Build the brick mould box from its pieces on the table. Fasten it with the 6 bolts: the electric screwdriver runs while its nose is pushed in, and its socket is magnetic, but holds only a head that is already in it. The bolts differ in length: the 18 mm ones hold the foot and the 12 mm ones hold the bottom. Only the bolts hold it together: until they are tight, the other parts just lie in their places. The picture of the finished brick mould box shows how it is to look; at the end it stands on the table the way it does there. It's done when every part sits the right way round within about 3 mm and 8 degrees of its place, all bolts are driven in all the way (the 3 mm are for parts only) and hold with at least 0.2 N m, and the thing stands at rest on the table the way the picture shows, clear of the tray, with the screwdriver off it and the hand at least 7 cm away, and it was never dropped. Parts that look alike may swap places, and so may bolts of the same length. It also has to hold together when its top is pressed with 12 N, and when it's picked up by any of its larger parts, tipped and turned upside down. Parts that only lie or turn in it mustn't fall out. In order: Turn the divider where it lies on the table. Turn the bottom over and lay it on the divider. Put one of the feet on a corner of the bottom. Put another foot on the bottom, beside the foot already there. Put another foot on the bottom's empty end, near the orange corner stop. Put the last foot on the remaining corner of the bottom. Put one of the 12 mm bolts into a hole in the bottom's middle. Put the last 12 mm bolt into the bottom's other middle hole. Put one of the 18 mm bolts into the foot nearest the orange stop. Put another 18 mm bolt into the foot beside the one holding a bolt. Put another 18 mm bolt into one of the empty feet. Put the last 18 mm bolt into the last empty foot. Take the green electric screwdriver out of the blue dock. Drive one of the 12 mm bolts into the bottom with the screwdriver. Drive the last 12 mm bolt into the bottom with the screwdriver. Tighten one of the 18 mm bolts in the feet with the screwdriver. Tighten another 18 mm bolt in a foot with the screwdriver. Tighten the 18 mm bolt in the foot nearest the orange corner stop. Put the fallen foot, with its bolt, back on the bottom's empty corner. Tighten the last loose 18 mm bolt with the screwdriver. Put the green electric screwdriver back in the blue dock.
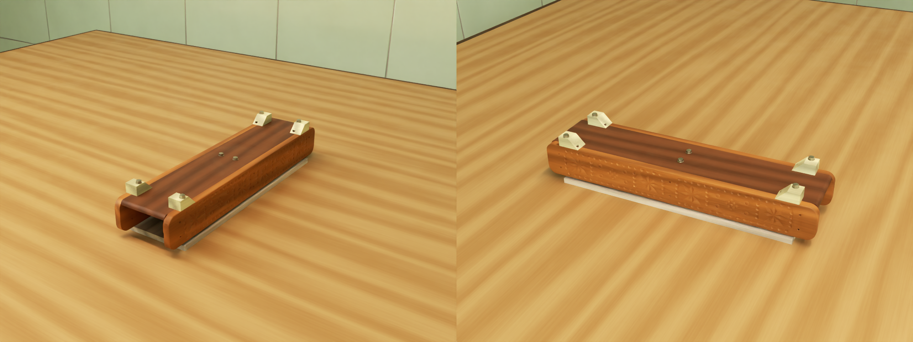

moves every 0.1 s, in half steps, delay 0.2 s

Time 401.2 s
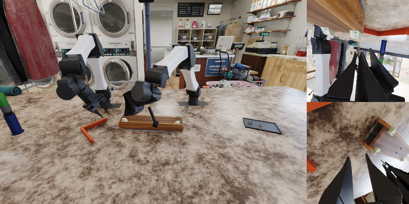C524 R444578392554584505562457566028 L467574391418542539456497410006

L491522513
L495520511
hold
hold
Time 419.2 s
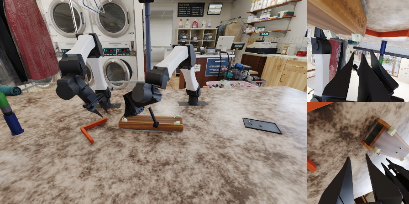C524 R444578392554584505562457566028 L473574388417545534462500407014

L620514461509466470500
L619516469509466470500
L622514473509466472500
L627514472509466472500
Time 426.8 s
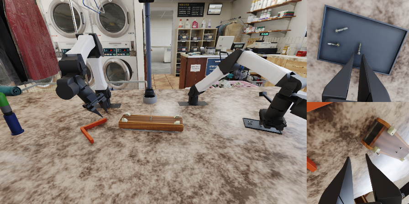C524 R444577392554584505562457566028 L637593395509597524595499469014

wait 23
L503512507
L504516508503496500500
L505520511503494500500
L506524509
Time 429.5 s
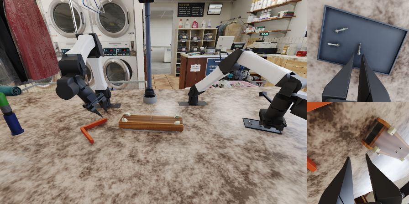C524 R444577392554584505562457566028 L637593395509597524595499469014

L506524509506494499500
L505522506
L504518505
hold
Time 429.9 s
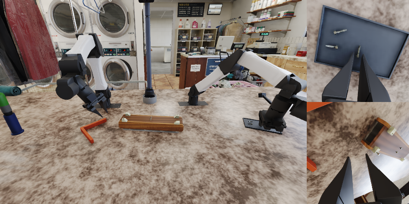C524 R444577392554584505562457566028 L638596396509596525596499471014

L503512502501498498492
hold
hold
L502512504502498501500
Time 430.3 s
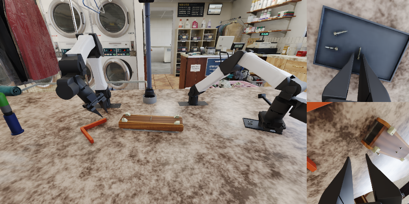C524 R444577392554584505562457566028 L638596396509596525596498471006

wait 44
L496492499499500502500
L487462494494502501500
L470438494491506503500
L447424492487510508500
L420426493481516513500
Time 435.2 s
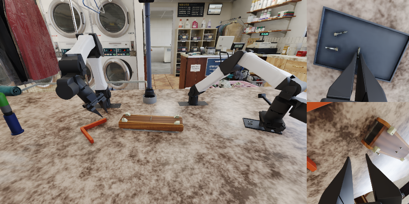C524 R444577392554584505562457566028 L636594396508596525595500470006

L400438496477518518500
L385454500478520521500
L380468501480520522500
L373476504478520524500
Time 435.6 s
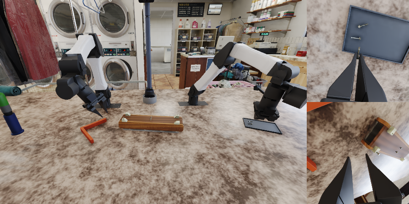C524 R444577392554584505562457566028 L622582395501599513592504462006

L372478506477518523500
L373478507477516523500
L373480507477516523500
L375482508477518523500
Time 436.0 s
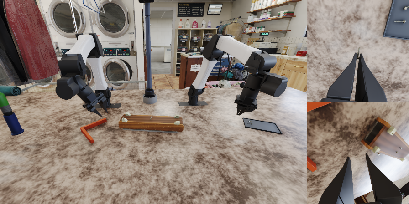C524 R444577392554584505562457566028 L601579395488599503586512451006

L375484508477518523500
L375484508478520524500
L378486510478520524500
L377488512478520524500
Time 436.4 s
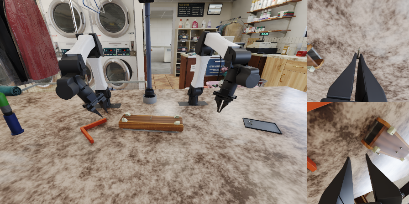C524 R444577392554584505562457566028 L575576396471595489577516438006

L373490511477520526500
L371492507479522527500
L368492503479522527500
L370492505479520527500
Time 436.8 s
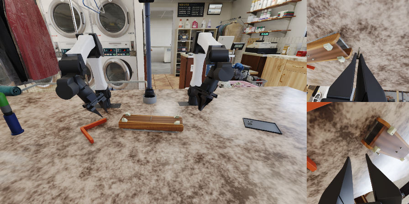C524 R444577392554584505562457566028 L551574397455587482564518425006

L372492508479520527500
L372490516480522525500
L367488519480522525500
L369490523483522527500
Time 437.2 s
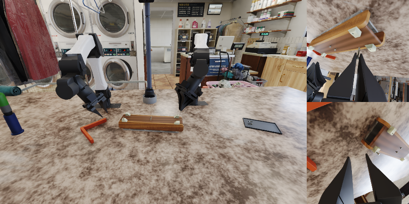C524 R444577392554584505562457566028 L528573398439576478551516415006

L375500525486522527500
L380504526487524525500
L380510526486524524500
L381512524486522524500
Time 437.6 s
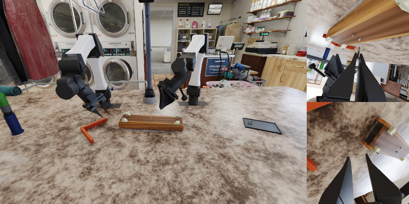C524 R444577392554584505562457566028 L504571400424562479536512407006

L382514523484520523500
L393516521485518521500
L410518520489516516500
L430520520492512514500
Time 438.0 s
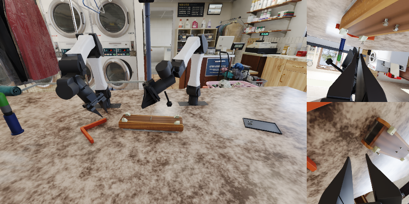C524 R444577392554584505562457566028 L484571403414548483523506403006

L449522518496508509500
L466520513498504506500
L478522511
L487524508502500501500
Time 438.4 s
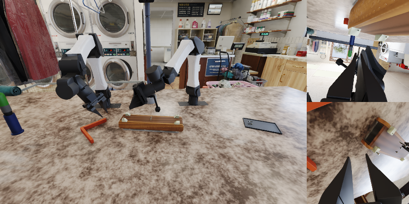C524 R444577392554584505562457566028 L469573406408537488513501401006

L494524508
L498522506
hold
hold
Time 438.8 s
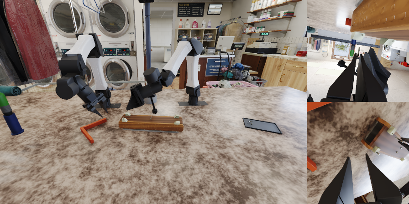C524 R444577392554584505562457566028 L467575407407535488513500401006

L499512504
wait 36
L499512504
L498516506
L497518508
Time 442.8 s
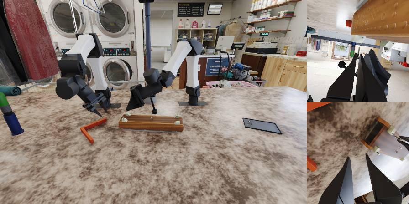C524 R444577392554584505562457566028 L467576407407536488513500401006

L498520506
L499520504
L500522503
L500520503
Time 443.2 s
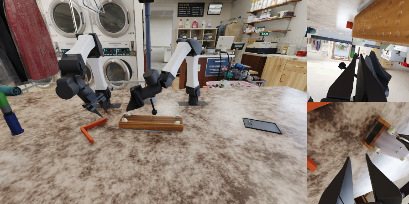C524 R444577392554584505562457566028 L466577408407536488513500401006

L498518503
L499510504502498501500
L503498502500498503500
hold
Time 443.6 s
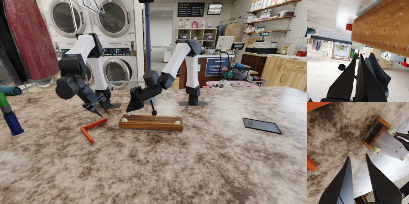C524 R444577392554584505562457566028 L466578408407535488513500401006

L499510504501500498500
L497516505
L498516503
hold
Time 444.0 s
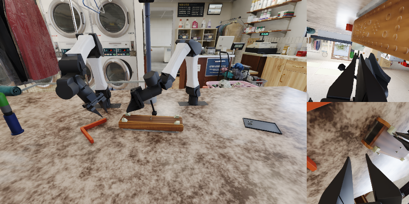C524 R444577392554584505562457566028 L466579408407535488513500401006

hold
hold
hold
hold
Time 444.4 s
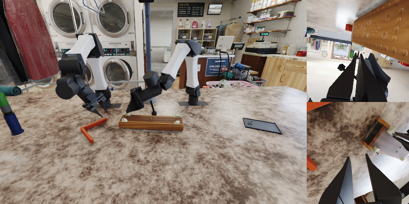C524 R444577392554584505562457566028 L466579408407535487513500401006

hold
hold
hold
hold
